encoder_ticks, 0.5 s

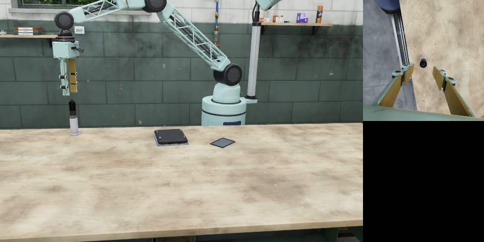R joints 82 47 62 0 71 34, 154 -955 246, 0 0 -100, 89 -45 0, 70. Torso joints 11. Base. Camera 1873 -915 580, -91 30 -29, 31 95 2
2987,2578,2759,2046,2856,2437,70,11,0,0,2048

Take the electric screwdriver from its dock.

2986,2581,2795,2046,2817,2438,46,11,0,0,2048
